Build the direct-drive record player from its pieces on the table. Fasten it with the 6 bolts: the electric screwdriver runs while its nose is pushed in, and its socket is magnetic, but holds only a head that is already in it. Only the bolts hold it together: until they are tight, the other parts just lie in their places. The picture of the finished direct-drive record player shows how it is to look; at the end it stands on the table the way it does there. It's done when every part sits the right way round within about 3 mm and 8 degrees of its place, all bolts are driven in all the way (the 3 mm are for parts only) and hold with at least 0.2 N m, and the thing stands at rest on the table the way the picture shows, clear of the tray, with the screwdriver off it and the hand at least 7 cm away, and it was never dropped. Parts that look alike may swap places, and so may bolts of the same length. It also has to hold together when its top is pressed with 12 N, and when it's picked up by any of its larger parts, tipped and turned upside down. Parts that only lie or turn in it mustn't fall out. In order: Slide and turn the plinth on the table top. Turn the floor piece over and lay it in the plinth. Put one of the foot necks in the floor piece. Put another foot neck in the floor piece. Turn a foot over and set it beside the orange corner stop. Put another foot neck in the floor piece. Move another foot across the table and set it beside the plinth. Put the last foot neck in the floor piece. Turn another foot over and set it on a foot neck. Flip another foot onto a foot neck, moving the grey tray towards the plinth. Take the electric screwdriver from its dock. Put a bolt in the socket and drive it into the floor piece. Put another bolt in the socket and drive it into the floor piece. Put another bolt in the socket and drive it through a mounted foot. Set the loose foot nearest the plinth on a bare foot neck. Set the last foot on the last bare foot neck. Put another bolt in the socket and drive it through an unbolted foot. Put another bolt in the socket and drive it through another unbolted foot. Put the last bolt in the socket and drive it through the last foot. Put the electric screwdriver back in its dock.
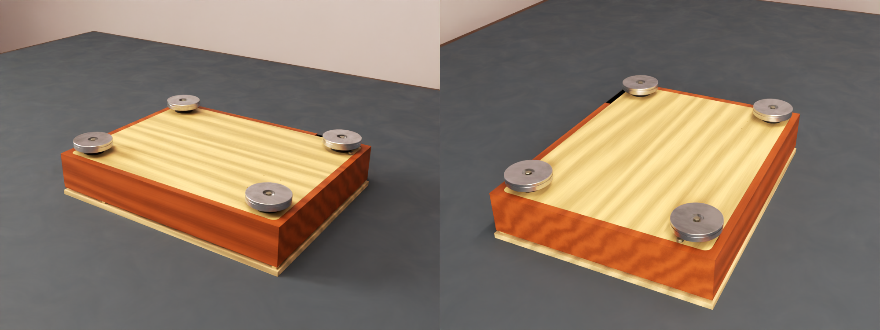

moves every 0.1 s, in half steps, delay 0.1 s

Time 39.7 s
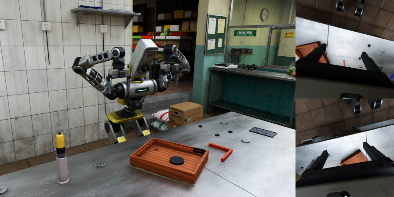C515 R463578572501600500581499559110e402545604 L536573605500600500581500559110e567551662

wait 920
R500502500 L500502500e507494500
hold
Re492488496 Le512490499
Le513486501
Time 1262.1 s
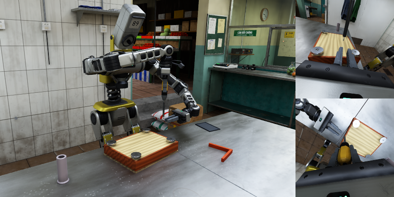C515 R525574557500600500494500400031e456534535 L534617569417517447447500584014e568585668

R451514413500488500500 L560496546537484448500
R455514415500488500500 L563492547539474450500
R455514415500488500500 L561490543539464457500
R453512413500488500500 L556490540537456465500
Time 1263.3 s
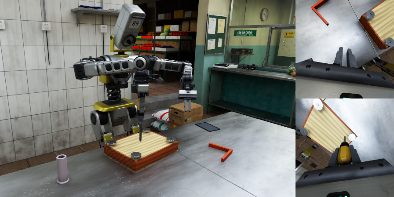C515 R493585500500600501521501402031e426541525 L568610594504586449400500492014e575554693

R474522455 L521494517503456501500
R488522479
R498514494
L500500500500500500500
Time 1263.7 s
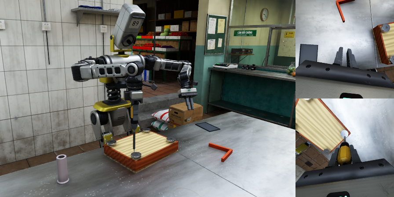C515 R489590492500600501524501403031e425543525 L572609596517587453406500467014e575554693

R500498500
hold
hold
hold
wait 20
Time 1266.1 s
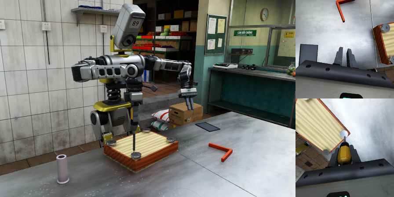C515 R489590492500600500524500403031e425543525 L572609596517587453406500467014e575554693

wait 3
R505502504499498498500
R513508508
R513508508
hold
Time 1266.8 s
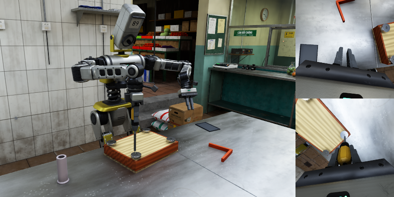C515 R491591493501600500525500403031e426544525 L572609596517587453406500467014e575554693

hold
hold
hold
hold
hold
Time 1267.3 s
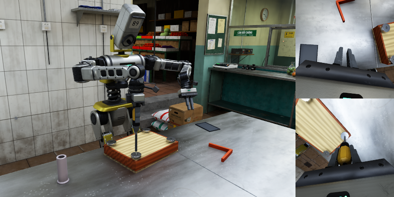C515 R491592493501600500525500403031e426544525 L572609596517587453406500467014e575554693

hold
hold
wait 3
R501500502
R499502503
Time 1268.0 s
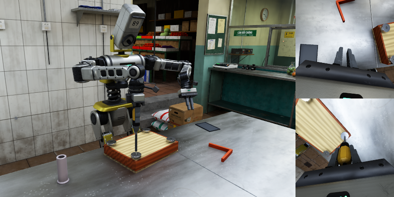C515 R491592493501600500525500403031e426544525 L572609596517587453406500467014e575554693

R499502503
R500502500
R500502500
R498502501
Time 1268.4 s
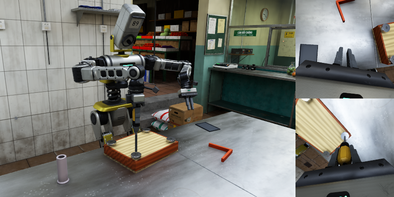C515 R491593493501600500525500403031e426545525 L572609596517587453406500467014e575554693

hold
hold
R500498500
hold
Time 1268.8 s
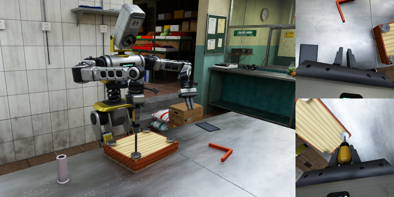C515 R491593494501600500525500403031e425545525 L572609596517587453406500467014e575554693

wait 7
R500500500
R499502498
R501504497
R500504500
R500504500
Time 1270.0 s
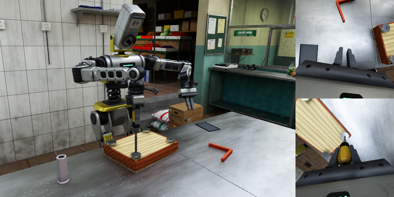C515 R491594493501600500525500403031e426545525 L572609596517587453406500467014e575554693

R500502500
R500502500
R501502502
hold
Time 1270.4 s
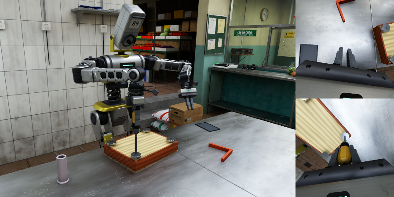C515 R491595493501600500525500403031e426545525 L572609596517587453406500467014e575554693

hold
hold
R500502500500500500500
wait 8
R502500499
R502498496
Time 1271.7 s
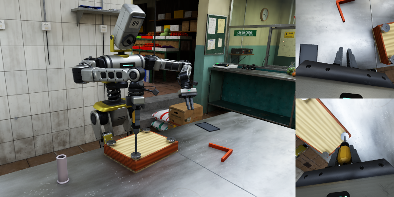C515 R491595493501600500525500403031e426545525 L572609596517587453406500467014e575554693

R502498499
R499498503
hold
R496496501
